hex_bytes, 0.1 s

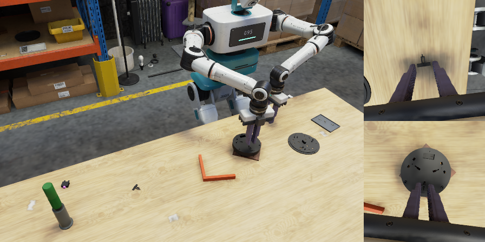R 297 853 867, 0 100 0, 97 0 26, 15. L 434 915 1092, 0 100 0, -50 0 87, 39. Base. Camera 927, 0 65 76, 100 0 0

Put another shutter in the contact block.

8028017F8800800800E14800800800800800800B2A800800800
